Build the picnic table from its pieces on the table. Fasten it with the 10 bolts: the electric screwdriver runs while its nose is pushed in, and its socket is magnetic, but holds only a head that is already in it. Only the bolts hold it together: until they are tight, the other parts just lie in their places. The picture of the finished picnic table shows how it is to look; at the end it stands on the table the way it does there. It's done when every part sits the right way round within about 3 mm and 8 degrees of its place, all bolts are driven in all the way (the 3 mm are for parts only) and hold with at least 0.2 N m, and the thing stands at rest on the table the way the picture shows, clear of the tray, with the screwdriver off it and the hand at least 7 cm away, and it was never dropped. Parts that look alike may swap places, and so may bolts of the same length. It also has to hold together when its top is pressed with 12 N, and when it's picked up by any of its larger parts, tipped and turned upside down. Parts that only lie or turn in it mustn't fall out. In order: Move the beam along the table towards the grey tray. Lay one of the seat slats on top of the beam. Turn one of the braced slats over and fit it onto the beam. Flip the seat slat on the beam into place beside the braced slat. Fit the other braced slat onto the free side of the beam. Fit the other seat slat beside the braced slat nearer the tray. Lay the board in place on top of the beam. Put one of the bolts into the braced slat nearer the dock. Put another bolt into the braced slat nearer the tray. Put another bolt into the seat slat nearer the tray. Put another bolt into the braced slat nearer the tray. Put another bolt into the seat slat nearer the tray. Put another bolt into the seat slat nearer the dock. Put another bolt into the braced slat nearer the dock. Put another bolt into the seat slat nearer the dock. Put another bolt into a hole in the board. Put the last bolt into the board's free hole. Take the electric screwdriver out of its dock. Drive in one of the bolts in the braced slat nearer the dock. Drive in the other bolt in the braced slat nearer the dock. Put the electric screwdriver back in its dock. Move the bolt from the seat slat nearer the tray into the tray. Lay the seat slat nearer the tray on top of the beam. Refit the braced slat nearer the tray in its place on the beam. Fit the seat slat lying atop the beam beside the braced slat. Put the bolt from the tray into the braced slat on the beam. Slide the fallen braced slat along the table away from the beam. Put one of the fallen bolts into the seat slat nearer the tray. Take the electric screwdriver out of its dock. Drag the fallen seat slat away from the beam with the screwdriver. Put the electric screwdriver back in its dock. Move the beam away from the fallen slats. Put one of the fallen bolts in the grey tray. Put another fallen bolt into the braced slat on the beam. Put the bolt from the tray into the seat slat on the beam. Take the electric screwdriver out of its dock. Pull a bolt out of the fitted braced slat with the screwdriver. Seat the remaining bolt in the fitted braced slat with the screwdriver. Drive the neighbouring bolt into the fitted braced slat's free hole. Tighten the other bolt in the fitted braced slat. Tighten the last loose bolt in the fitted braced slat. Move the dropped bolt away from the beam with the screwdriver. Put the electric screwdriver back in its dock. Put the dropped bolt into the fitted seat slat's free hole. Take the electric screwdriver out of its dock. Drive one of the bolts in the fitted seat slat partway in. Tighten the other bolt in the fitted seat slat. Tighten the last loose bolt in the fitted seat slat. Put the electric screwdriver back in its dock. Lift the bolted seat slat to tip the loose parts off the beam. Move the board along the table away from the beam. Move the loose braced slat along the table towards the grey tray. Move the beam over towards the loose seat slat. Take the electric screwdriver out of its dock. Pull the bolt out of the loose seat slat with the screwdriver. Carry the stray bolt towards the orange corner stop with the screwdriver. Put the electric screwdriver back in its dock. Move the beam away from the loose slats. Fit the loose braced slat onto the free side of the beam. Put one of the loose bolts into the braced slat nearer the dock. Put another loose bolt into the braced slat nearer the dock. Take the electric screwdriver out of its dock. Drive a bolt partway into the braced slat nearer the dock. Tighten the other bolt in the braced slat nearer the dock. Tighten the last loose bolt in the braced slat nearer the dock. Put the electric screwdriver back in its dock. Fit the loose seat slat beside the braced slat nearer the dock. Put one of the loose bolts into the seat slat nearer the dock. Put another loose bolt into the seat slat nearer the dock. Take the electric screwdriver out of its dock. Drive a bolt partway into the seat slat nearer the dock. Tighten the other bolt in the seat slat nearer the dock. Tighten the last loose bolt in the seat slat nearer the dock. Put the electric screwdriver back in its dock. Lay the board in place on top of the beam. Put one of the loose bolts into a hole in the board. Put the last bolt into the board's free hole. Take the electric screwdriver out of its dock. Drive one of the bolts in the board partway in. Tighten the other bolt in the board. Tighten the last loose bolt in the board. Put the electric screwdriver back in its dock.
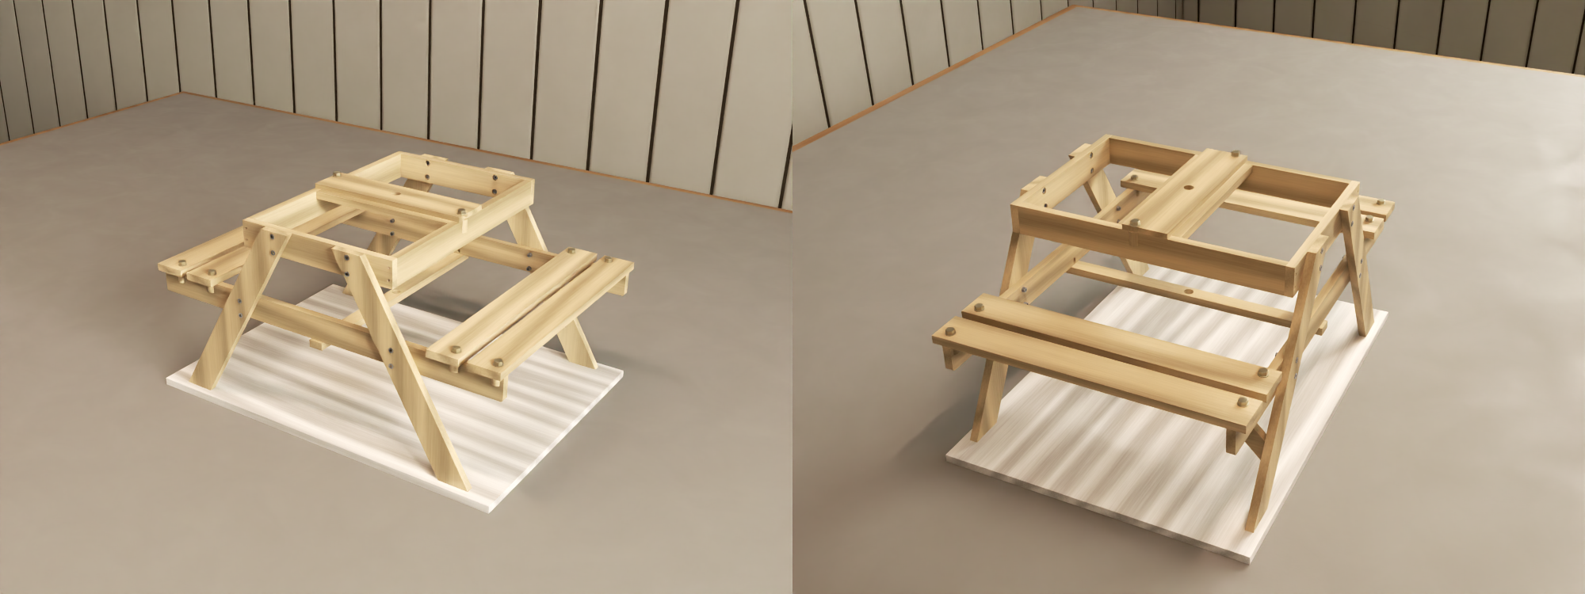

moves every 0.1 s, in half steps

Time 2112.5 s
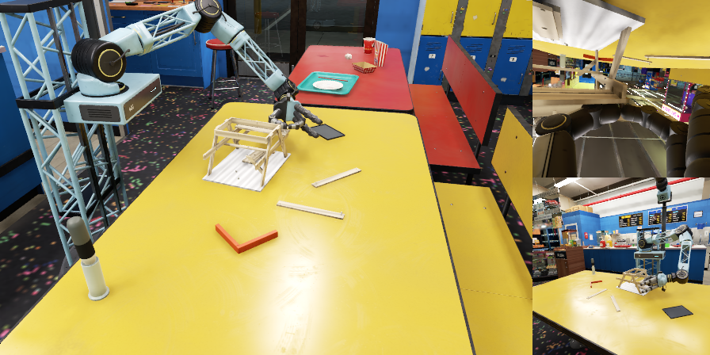C530 R519649620499519402600507500000t500487658i530612668m500509660r470616664e435558701

Rt500501500i500502499m500499500
Rt500499500i500501500m500501500
hold
Rt500498500
Ri500504497m500503500r500503498
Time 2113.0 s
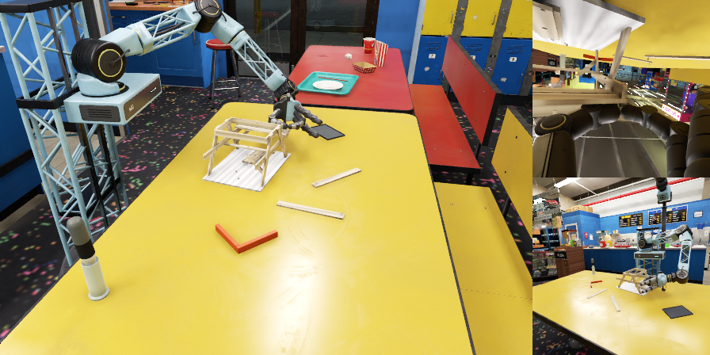C530 R519649620499519402600507500000t500486658i530612668m500510660r470616664e435558701

Ri500507494r500505495
Ri500506495r500506495
Ri500505496r500506495
Ri500506495
hold
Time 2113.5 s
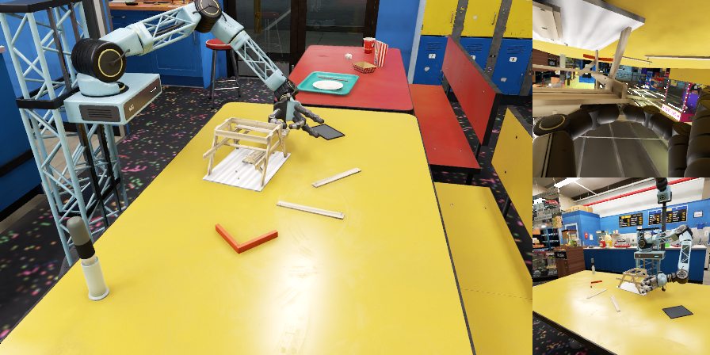C530 R519649620499519402600507500004t500485658i530616664m500512660r470624658e435558701

Ri500505496r500501499
Ri500505496
Ri500505496
Ri500505495
Ri500504496
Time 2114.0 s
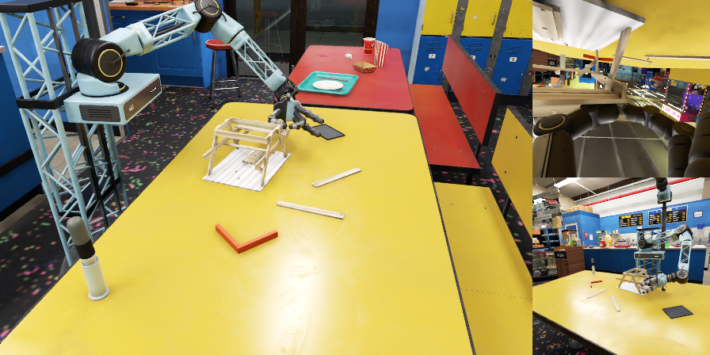C530 R519649620499519402600507500004t500485658i530621660m500512660r470623658e435558701

hold
Ri500505496
hold
hold
Ri500501499
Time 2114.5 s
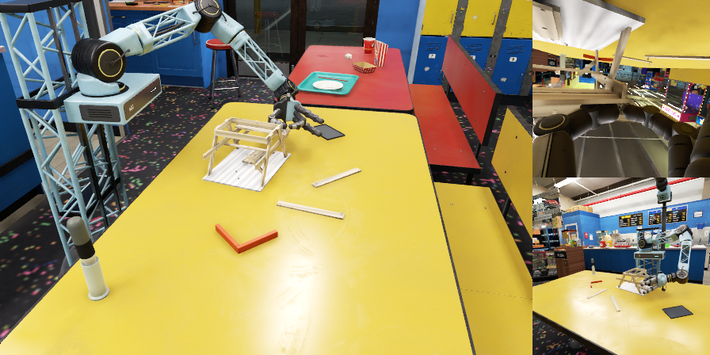C530 R519649620499519402600507500004t500485658i530625657m500512660r470623658e435558701

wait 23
R499496502
R499488502
R498484504
R499484506
R500482509
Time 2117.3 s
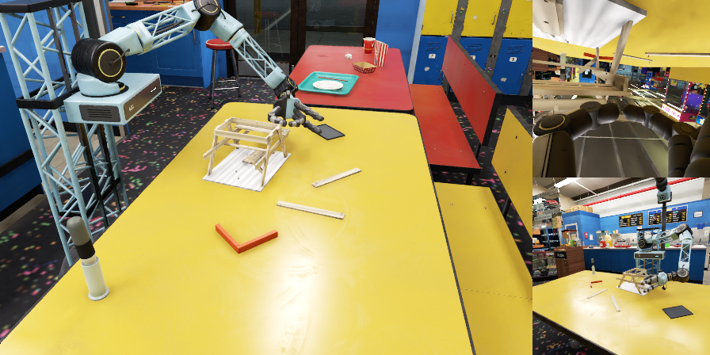C530 R518647621499519402600507500004t500485658i530625657m500512660r470623658e435555701

R501476512
R502478510
R502482508
R502490505
hold
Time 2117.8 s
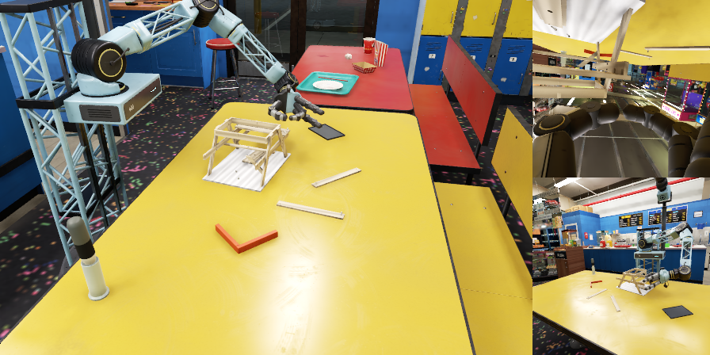C530 R519642623499520402600507500004t500485658i530625657m500513660r470623658e433552701

hold
hold
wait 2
Rt500494507i500497503m500506506
Rt500474518i500487510m500527517
Rt500448522i500476517m500556521
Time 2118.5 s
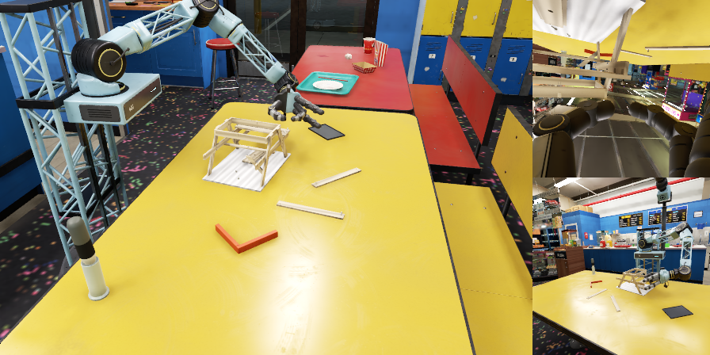C530 R519642623499519402600507500032t500472670i530617663m500528673r470623658e433552701

Rt500431512i500471517m500565512
Rt500444502i500478512
Ri500487506m500524496
Rt500486496m500512497
hold
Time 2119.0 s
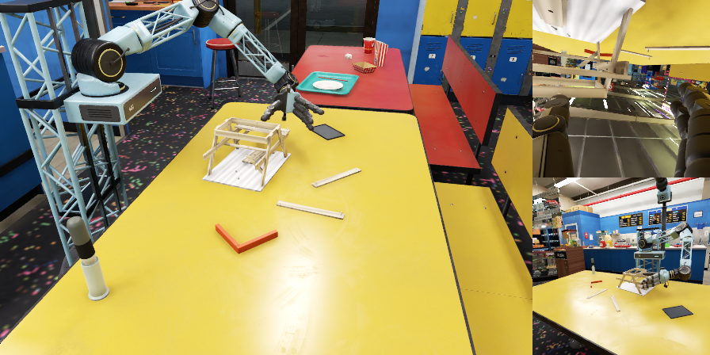C530 R519642623499519402600507500152t500408677i530591678m500589679r470623658e433552701

Rt500498499
hold
hold
R498498499
hold
hold
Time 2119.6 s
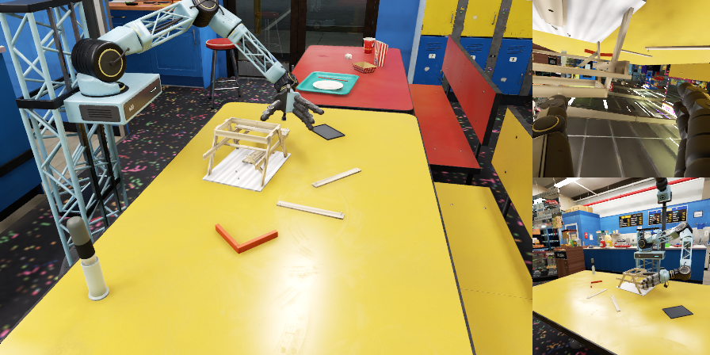C530 R518642623499519402600507500152t500407676i530591678m500591678r470623658e433552701

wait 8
R500496500t500502500i500497500m500497500
R500488500t500506500i500494500m500494500
R499476497501500498500t500509500i500491500m500491500
R493462487504502497500t500510499i500490499m500490499
R483456473506504497500t500510499i500490499m500490499
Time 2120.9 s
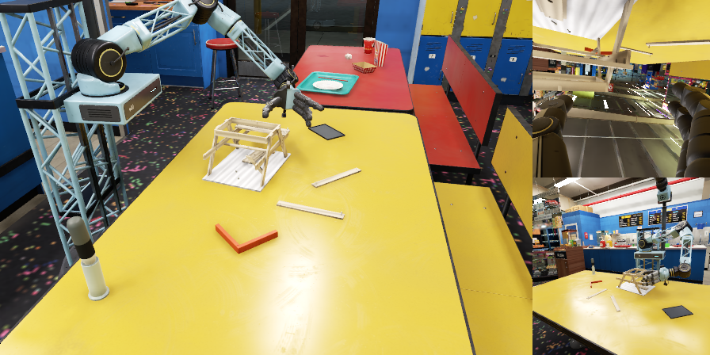C530 R518637622498520402600506500141t500416677i530581678m500581679r470623658e432548701

R468456453509506496500t500508499i500490499m500490499
R456462438511510492500t500507500i500490500m500490500
R452470424514512491500t500506500i500490500m500489500
R450476415515512490500t500507500i500489501m500489501
R447478413515512490500t500508499i500489500m500489500
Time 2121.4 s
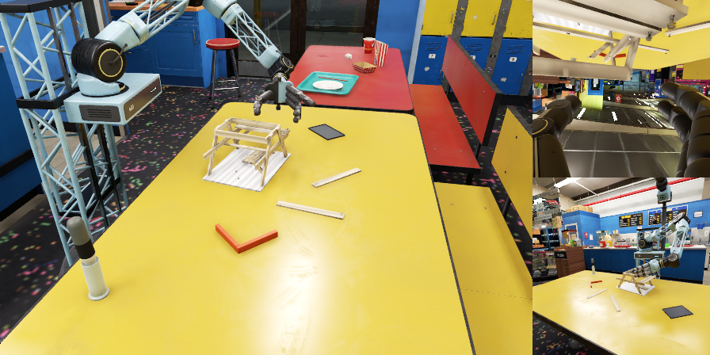C530 R508628607493530405600501493117t500426676i530566678m500566678r470623658e429530695

R445478416515512490500t500508500i500488500m500489500
R446480419516512491500t500508500i500488500m500489500
R446482419516514491500t500509500i500488500m500488500
R444482418516514491500t500510500i500488500m500488500
R446484419515512490500t500510500i500495500m500495500
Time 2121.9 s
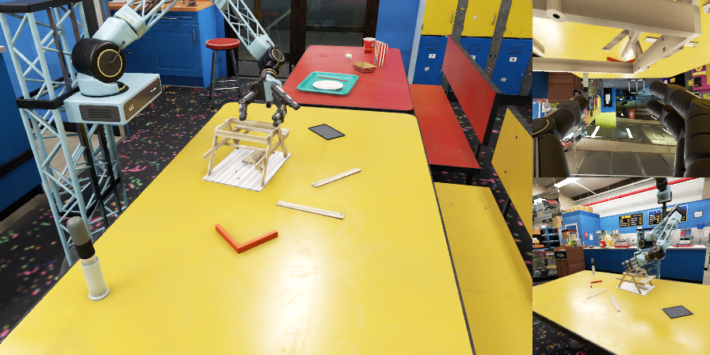C530 R492623582485545412598493480085t500439676i530547678m500547678r470623658e428513683

R446482419515512490500t500510500i500495500m500495500
R444482418516512491500t500510500i500497500m500496500
R444482418516512491500t500510500
R444482418515512490500t500501500i500499500m500499500
R444486418516512488500t500508499i500492499m500493499r500499500
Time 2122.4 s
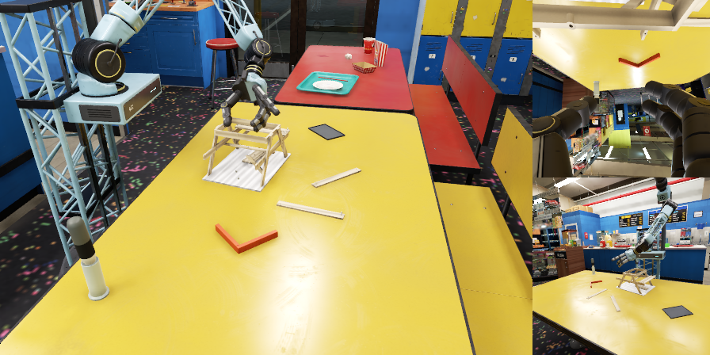C530 R477619560481559421594487468067t500451676i530542678m500542678r470623658e426497667

R443488415516512488500t500516497i500486497m500486497r500496503
R442486413515512490500t500522496i500483497m500483497r500493506
R444486413516512491500t500500501i500506501m500505501r500503497
R446488414516512491500t500493502r500510491
R445488412515512490500i500512502r500510491
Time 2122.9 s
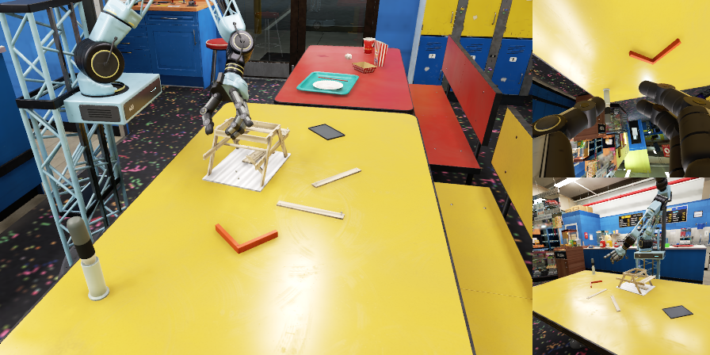C530 R461616537479572433588484455052t500461675i530537678m500536678r470617663e424484646

R443490415515512490500r500509492
R446490419515512490500m500502500r500505496
R448490423514512491500r500505496e476470417
R451490426514510491500r500502498
R455488428512510490500e474478425
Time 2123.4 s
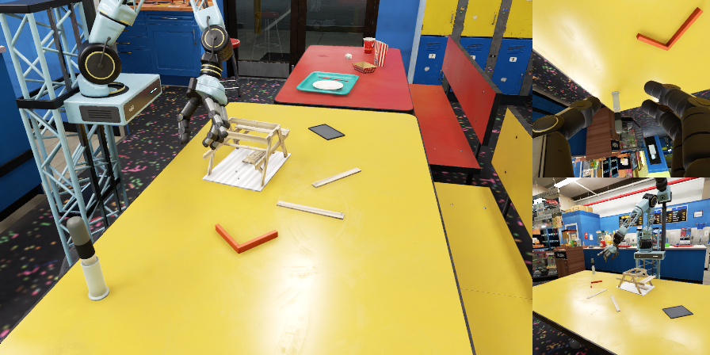C530 R447614516479582446581484444061t500457676i530541678m500541678r470624657e419475622

R456488426512510490500r500501499e486484438
R453490427514510491500e494492443
R448492423515512490500e496496439
R443494415515512490500e496500432
R443492415515512490500e498502428
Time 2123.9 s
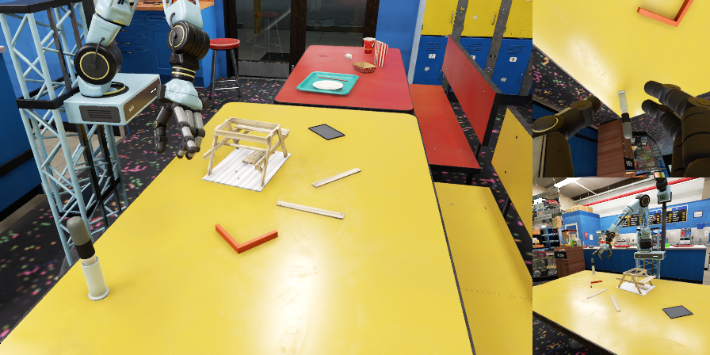C530 R434612495482590460573485433061t500457676i530541678m500541678r470623658e417473604

R444492418515512490500e502504428
R447494417515512490500e508512430
R448496415515512490500e514520428
R446496414515512490500e521526427
R444496418513512489500e527534424
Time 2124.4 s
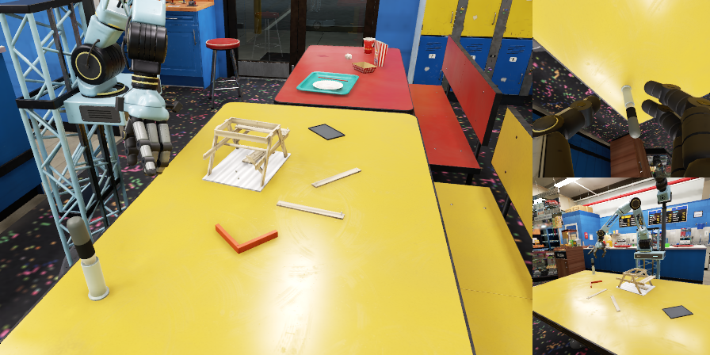C530 R419610473486596475563489424061t500457676i530541678m500541678r470623658e420477584

R448500423513510489500e531540426
R452502429512510490500e524542425
R452502429512510490500
R450502428512510490500
R447502429512510490500e480530410
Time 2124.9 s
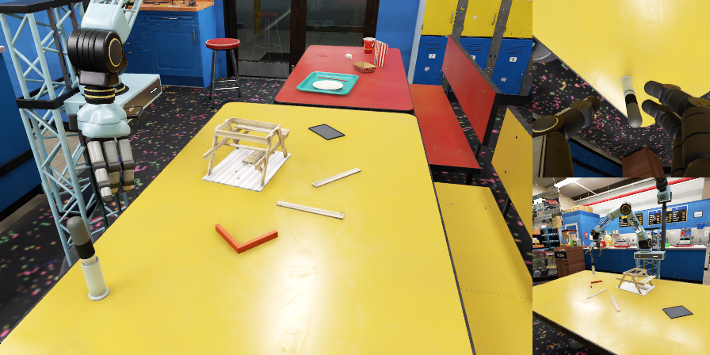C530 R406611453493599488555494417061t500457676i530541678m500541678r470623658e423487562

R450502428512510490500
R450506428512510490500
R453512436511510492500
R465514452508508493500
R483514473505504496500
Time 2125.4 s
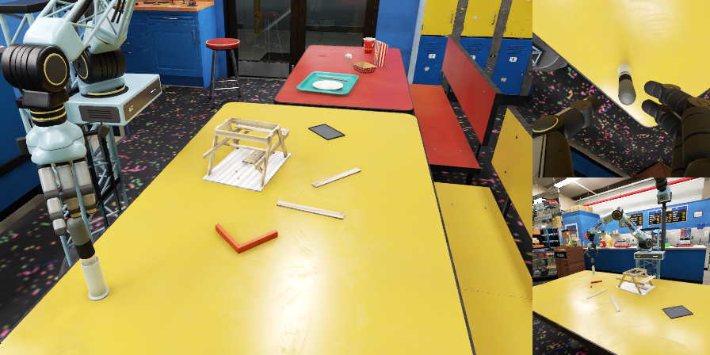C530 R395613436499600499548500412061t500457676i530541678m500541678r470623658e417497539

R489510487502502496500
hold
R500500500
hold
R500500500
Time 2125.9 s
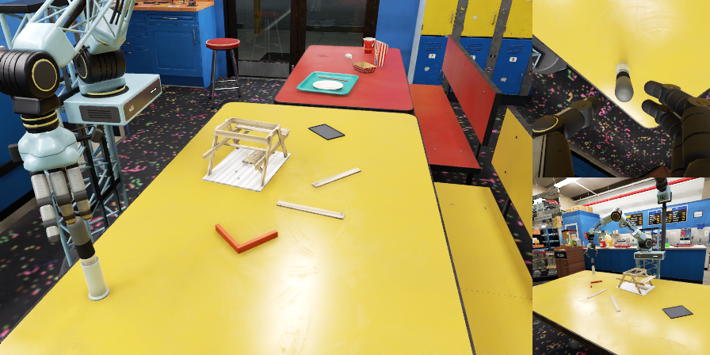C530 R393615434501600501546500411061t500457676i530541678m500541678r470623658e415498536

hold
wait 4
R500502500
R499512502
R499528502501500498500
R498550499504500497500e505524478
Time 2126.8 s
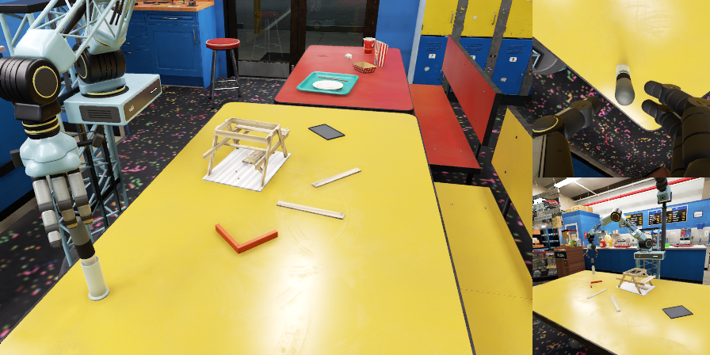C530 R393619434502600501546500411061t500457676i530541678m500541678r470623658e415499535

R496566498504500497500
R499574497503500495500
R498570499503500495500
R497562501e503532472
R500552500501500498500
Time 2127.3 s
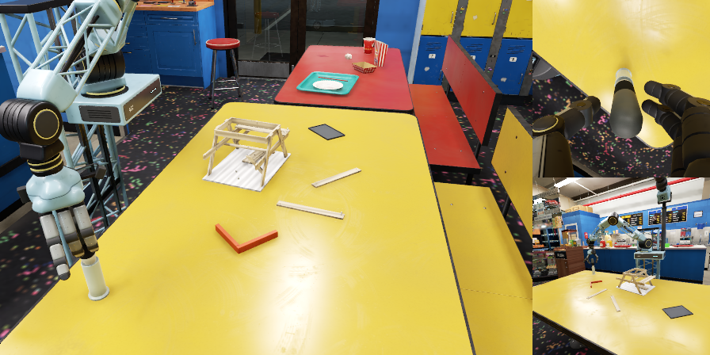C530 R392636433505600504546501411061t500457676i530541678m500541678r470623658e416508526

R502542501
R498534499
R500524500
R502512501
R500504500
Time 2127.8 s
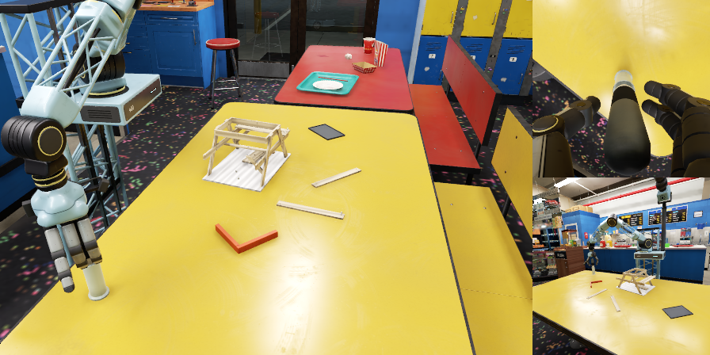C530 R392644433505600504546501411061t500457676i530541678m500541678r470623658e416512523

hold
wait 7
R502500501
R504502502t500502500i500499500m500499500r500501499
R504502502499500502500t500505500i500495500m500495500
hold
